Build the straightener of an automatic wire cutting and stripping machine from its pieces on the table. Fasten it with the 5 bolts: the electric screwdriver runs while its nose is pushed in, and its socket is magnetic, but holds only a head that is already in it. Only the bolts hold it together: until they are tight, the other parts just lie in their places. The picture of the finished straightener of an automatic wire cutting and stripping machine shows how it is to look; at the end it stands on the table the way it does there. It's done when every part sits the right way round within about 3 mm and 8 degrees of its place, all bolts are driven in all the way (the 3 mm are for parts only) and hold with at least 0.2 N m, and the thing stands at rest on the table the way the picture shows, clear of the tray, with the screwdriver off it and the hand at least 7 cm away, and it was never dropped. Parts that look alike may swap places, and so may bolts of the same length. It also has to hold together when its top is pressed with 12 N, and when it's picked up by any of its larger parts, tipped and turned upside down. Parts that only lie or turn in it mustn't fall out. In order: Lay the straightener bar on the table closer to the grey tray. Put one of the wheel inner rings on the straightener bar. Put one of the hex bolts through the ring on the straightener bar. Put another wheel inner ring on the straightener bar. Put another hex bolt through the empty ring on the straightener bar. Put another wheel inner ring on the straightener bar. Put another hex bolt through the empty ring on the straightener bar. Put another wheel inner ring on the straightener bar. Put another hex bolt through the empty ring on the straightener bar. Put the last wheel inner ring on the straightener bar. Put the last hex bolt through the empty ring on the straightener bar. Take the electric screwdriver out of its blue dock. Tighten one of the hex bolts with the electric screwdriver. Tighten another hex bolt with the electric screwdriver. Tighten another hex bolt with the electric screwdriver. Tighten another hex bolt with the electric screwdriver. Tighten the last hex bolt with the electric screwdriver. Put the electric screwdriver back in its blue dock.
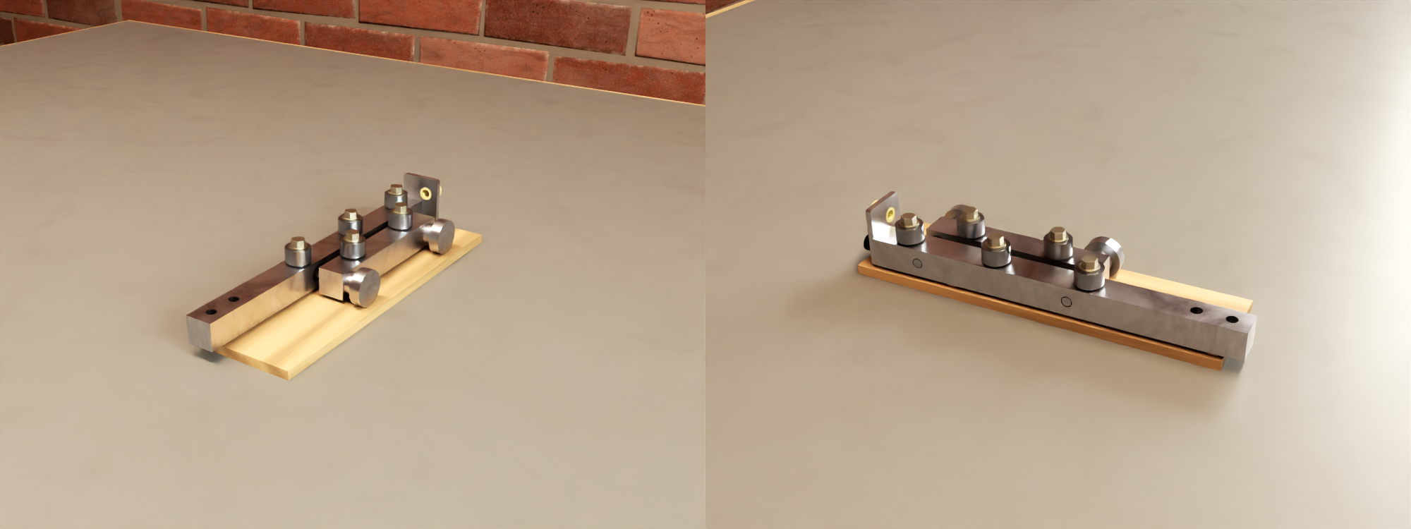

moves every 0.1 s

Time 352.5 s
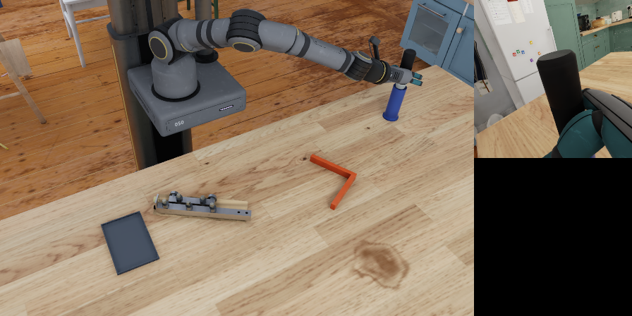C544 R623677521543550575586502449073t513496604i518582604m503580605e505629495

hold
hold
Rt500506500i500494500m500495500
Rt500505500
Rt500505500
Ri500497500m500499500
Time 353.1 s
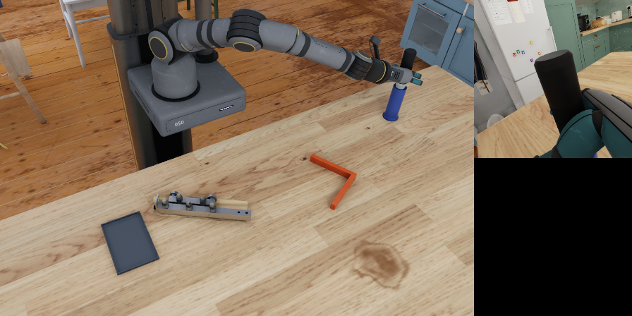C544 R623677522543550575586502449065t513500605i518577605m503578605e505629495

Rt500511501i500492501m500496500
Rt500501500i500499500m500499500
Rt500503500i500495500m500495500
Rt500501499i500496500m500495500
hold
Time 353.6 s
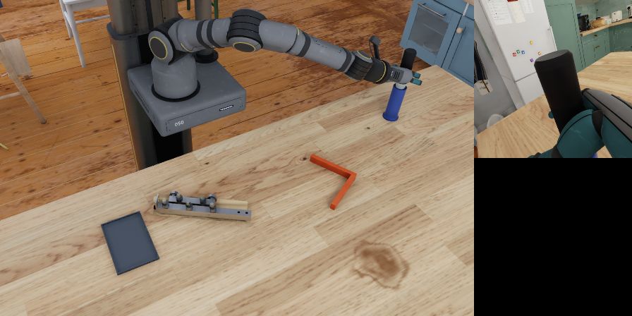C544 R623677522543550575586502449053t513506605i518571605m503573605e505629495

Rt500503500i500495500m500495500
Rt500505500i500495500m500495500
Rt500505500i500495500m500495500
Ri500495500m500495500
Rt500504500i500495500m500495500
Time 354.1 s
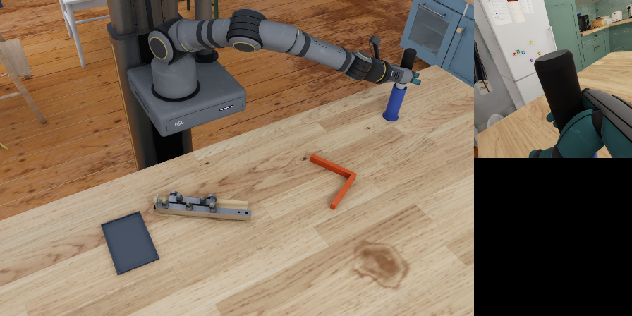C544 R623677522543550575586502449041t513511604i517564605m503566605e505629495

Rt500504500i500495500m500495500
Rt500504500i500495500m500495500
Rt500504500i500494500m500495500
Rt500504500i500494500m500495500
Rt500504500i500494500m500495500
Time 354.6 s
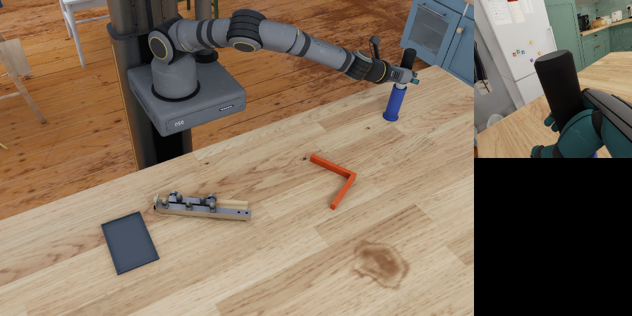C544 R623677522543550575586502449029t513516604i517556606m503559605e505629495

Rt500505500i500494500m500495500
Rt500505500i500494500m500495500
Rt500505500i500494500m500495500
Rt500505500i500494500m500495500
Rt500505500i500499500m500495500
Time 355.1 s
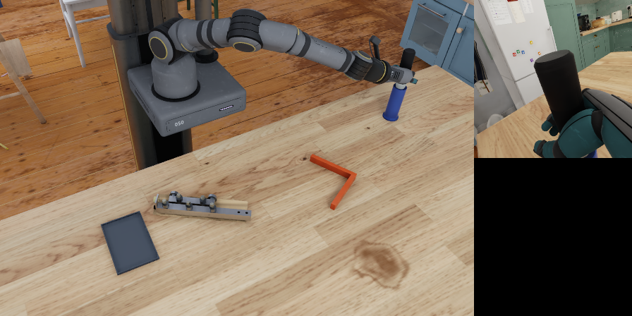C544 R623677522543550575586502449014t513523605i518548606m503551606e505629495

Rt500505500m500494500
R499499500t499500500m500494500
Rm500494500
Rt500505499i500495499m500498499
Rt502522492i499485494m500495496
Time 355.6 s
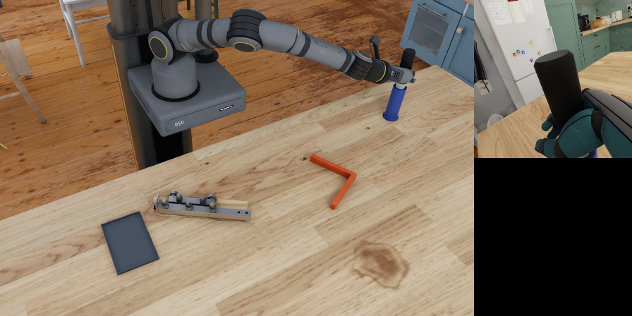C544 R623677522543550575586502449006t512526604i518547606m504544605e505629495

Rt505534483i499477488m501491493
Rt505534480i498476485m501490493
Rt505526485m500492496
Rt505522487
Rt505522488i498478487m501493497
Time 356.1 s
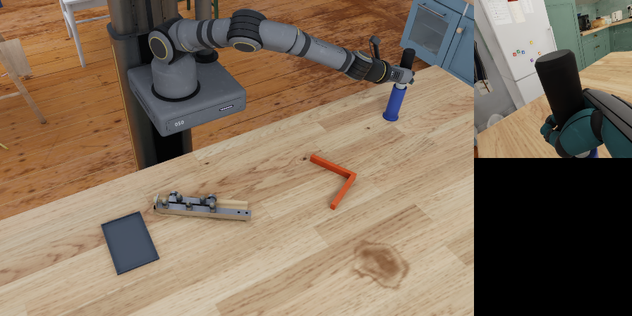C544 R623677522543550575586502449000t512540600i518541603m503539602e505629495

Rt506522487m502493497
hold
Rt505523486i497477486m500492496
Rt505524486i497476485
hold
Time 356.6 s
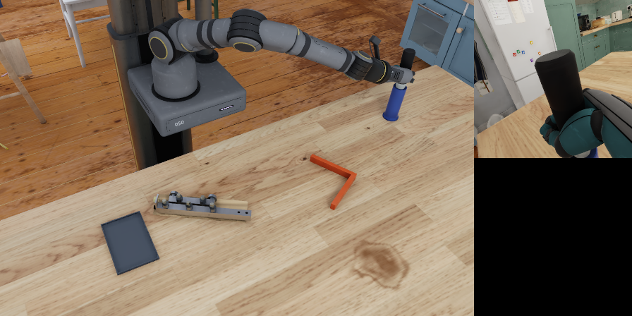C544 R624677522543550575586502449000t512539600i518541604m504538602e505629495

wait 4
Ri497476485
hold
R499497499
R499489500
R498480500i497475484
R498469500
R499461500
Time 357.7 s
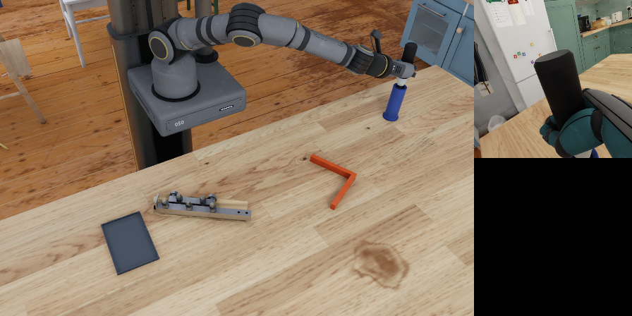C544 R623671522543550575586502449000t512539600i518541604m504538602e504626496

R499456499
R499451499
R498450498
R494451497499501501500t506524486
R479460487498501502500
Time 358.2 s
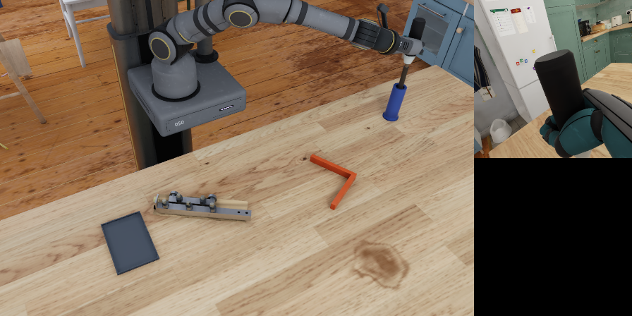C544 R623652521543550575586503448000t512539601i518541604m504538602e502617503

R462470476497502504500
R447482466497503505500i497475483
R440490462497503506500
R437496460497504506500
R436499460498504506500t505524487
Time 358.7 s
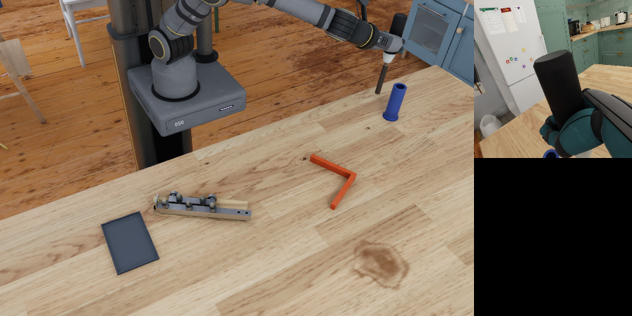C544 R605646509544555571583505445000t512539601i518540604m504537602e485602502

R435500459499504506500e455473510
R435501459499505506500
R435501459500506506500
R435502460500506505500t506524486
R435503460501507504500
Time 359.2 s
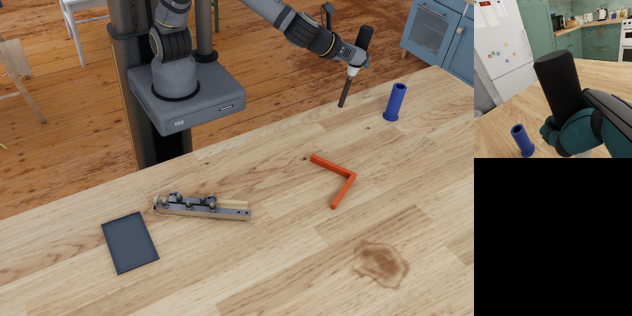C544 R576647491546559566577511437000t512539601i518540604m504537602e468592508

R435504460502507504500
R435504459502508503500i497475483
R435504459502508503500
R434505459502509502500
R434505460503510501500
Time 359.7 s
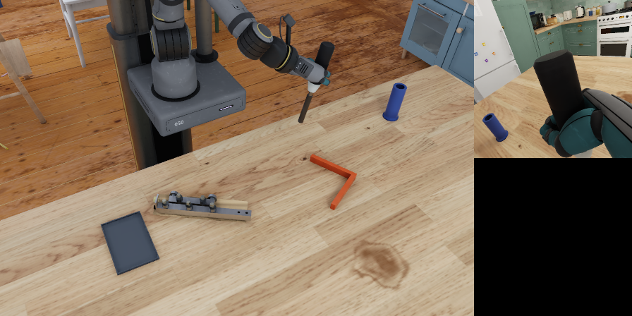C544 R553648476551559563569515429000t512539601i518540604m504537602e459589517

R434505460503510500500t506523487
R435505460503511499500
R435505459502511498500
R435505459502512498500
R435506459502513497500
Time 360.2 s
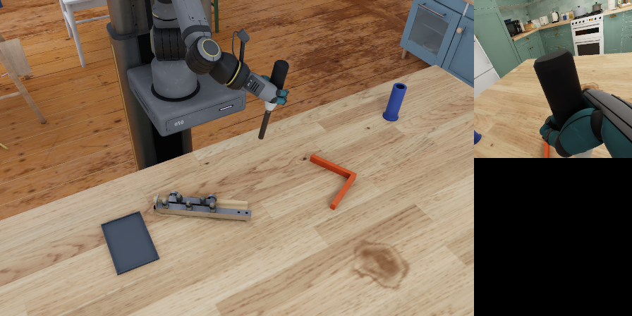C544 R525650458563555555556517419000t512539601i518540604m504537602e456588520

R435506460502513497500
R435507460501514496500
R435508460500514495500
R435508461499515494500i497474483m500493496
R435509462499515494500i497474482
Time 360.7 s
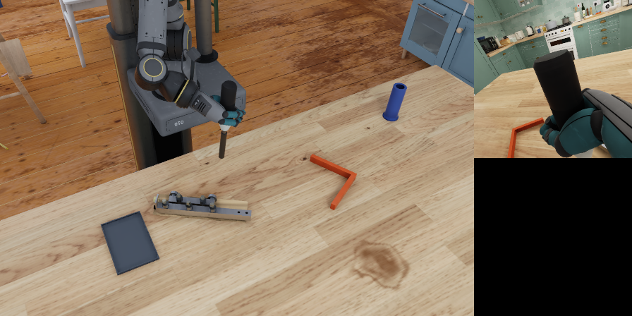C544 R499653441577549542540514409000t512539601i518541604m504537602e452589514

R435510463498516493500
R436511464497516493500i497473482m500493495
R440512465496516493500
R447514469496515494500
R461514476496512495500i497473481
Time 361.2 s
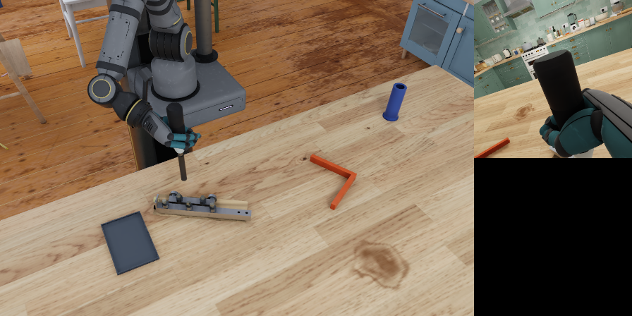C544 R475658427588542522521507402000t512539601i518540604m504537602e447592503

R474514484497508497500
R487509491498505499500
hold
hold
hold
hold
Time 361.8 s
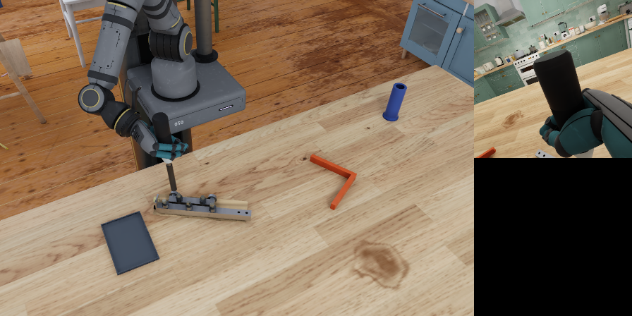C544 R470661423590540516515505401000t512539601i518540604m504537602e444594499

hold
hold
hold
hold
hold
hold
hold
Rt506523488i497473481
hold
hold
hold
hold
hold
hold
Ri497473480
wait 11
Rt507523488
hold
hold
R498500497
R495502494501499502500
R491504489
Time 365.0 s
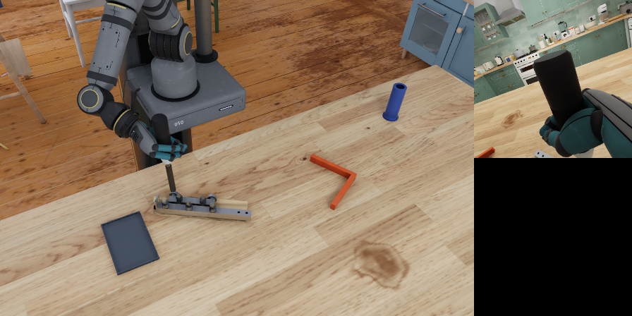C544 R469661422590541516515505401000t512539601i518539603m504537602e444595498

R488506485501499503500
R488507486500500503500
R491507489500500503500
R495505494
R498503497
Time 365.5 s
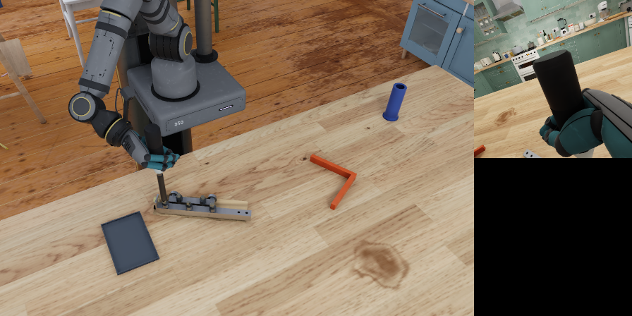C544 R466664418588544517516506401000t512539601i518539603m504537602e442597494

hold
hold
hold
Ri497473480
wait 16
Rt508522488
hold
hold
hold
hold
hold
Ri497472479
hold
hold
hold
hold
R500500500
hold
hold
R500500499
R500501499
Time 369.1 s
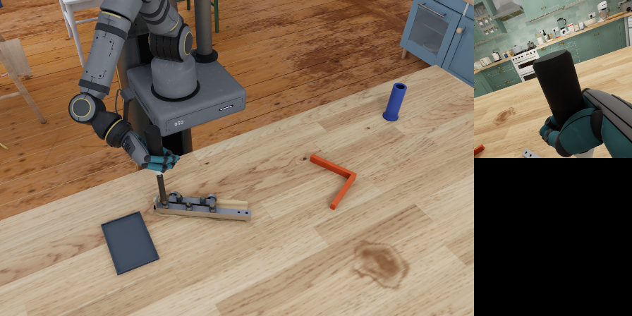C544 R466665418588544517516506401000t512538601i518539603m504537602e442598493

hold
R500501500
hold
R500501500
hold
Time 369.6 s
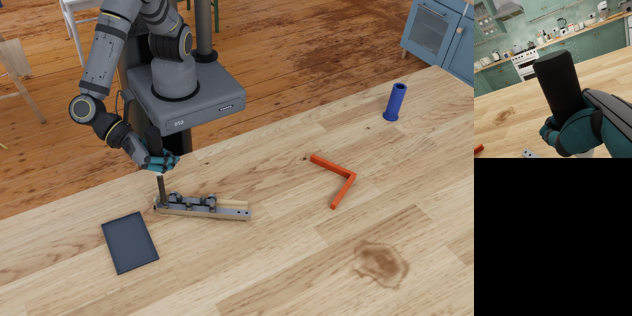C544 R466665418588544517516506401000t512538601i518539603m504537602e442598493

R500501500
R500499500
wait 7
Ri497472478
hold
hold
hold
hold
hold
Ri497473479
hold
hold
hold
hold
hold
hold
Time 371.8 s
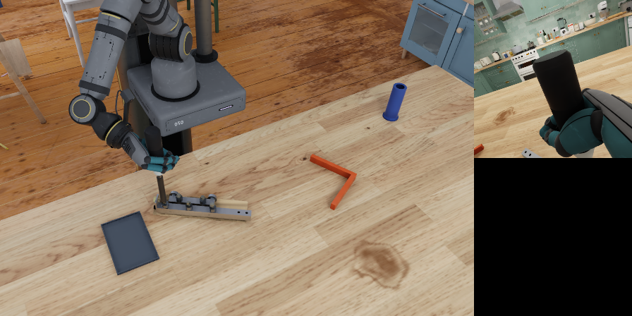C544 R466665418588544517516506401000t512539601i518538603m504537602e442598493

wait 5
R501500500
hold
R502500500
R502500500
R503501500
